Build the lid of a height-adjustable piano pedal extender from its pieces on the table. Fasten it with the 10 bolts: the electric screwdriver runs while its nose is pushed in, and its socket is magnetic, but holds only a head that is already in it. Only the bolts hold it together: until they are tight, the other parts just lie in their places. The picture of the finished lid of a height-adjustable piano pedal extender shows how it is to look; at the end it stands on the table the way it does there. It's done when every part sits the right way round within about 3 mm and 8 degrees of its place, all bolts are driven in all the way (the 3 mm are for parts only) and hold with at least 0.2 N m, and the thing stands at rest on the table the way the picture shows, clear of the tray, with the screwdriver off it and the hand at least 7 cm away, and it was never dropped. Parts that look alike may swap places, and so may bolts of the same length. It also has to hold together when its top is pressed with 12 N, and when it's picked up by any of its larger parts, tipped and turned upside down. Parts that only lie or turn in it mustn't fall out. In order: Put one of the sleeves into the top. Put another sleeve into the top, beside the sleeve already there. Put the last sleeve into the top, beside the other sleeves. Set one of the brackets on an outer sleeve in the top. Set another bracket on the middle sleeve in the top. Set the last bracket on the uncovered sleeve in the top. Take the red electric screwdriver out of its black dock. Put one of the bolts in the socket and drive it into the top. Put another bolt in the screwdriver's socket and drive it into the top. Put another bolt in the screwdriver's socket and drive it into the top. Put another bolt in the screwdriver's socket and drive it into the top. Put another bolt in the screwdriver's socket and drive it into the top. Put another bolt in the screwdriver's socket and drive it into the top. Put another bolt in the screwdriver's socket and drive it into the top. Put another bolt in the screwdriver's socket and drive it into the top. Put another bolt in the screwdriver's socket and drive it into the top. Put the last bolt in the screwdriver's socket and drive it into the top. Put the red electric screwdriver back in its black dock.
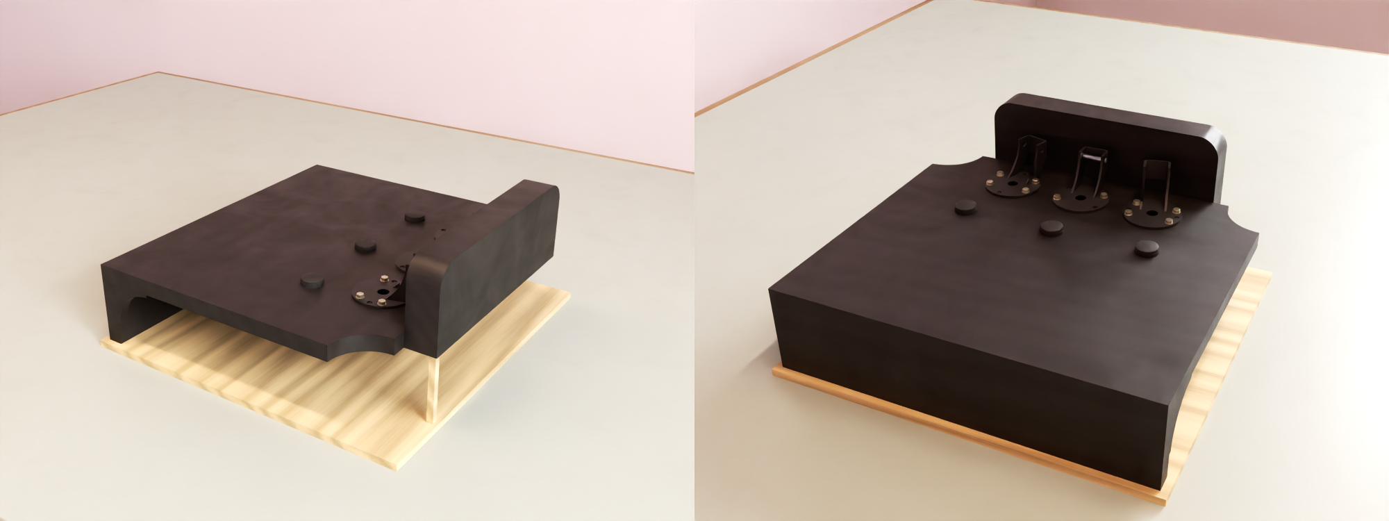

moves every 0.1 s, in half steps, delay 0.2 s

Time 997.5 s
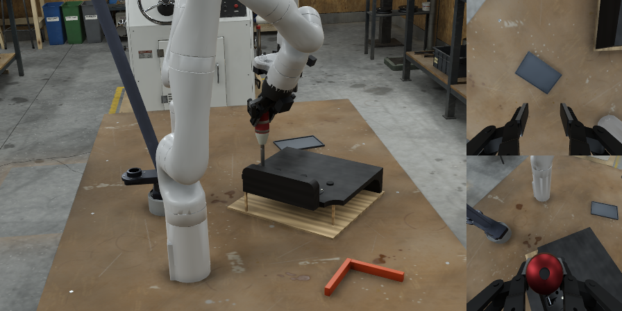C523 R516643647469582549585500553037e487530576 L544658756500600500437500422050e478538774

R501504498
R500506500
R497508501
R498508499
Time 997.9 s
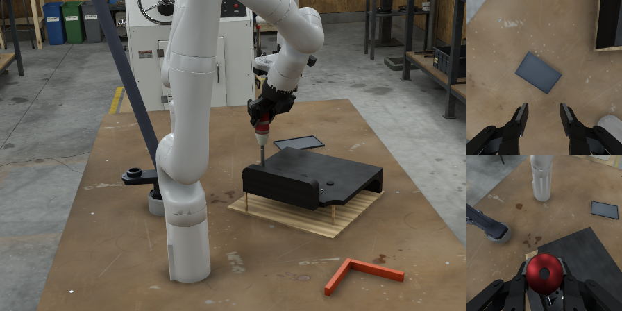C523 R516643647469581549585500553037e487530576 L544658756500600500437500422050e478538774

R498508499
R498510499
hold
R500508500
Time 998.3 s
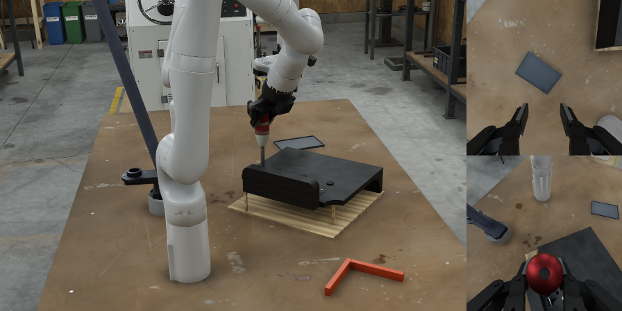C523 R516644647469581549585500553037e488530576 L544658756500600500437500422050e478538774

hold
hold
hold
hold
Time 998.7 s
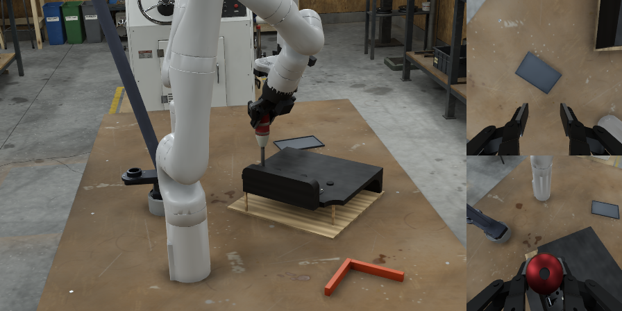C523 R517644647469581549585500553037e488530576 L544658756500600500437500422050e478538774

hold
hold
hold
hold
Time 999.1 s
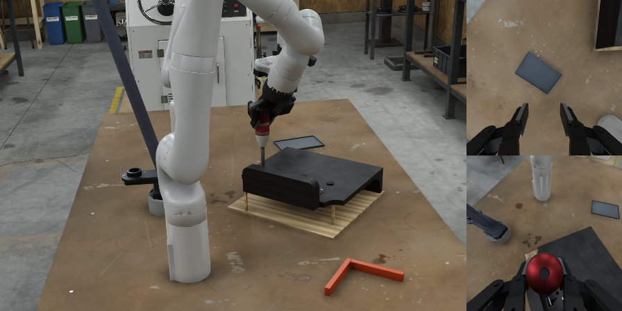C523 R517644647469581549585500553037e488530576 L544658756500600500437500422050e478538774

hold
hold
R500508500
hold
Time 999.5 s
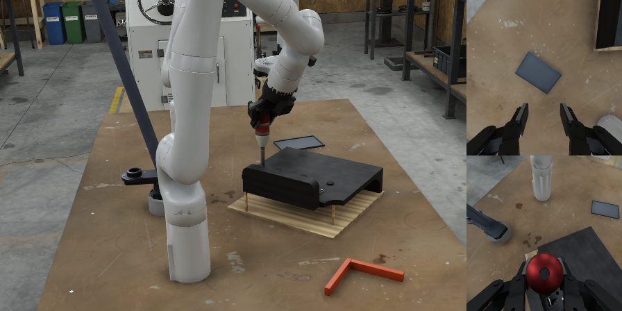C523 R516644647469581549585500553037e488530576 L544658756500600500437500422050e478538774

hold
hold
hold
hold
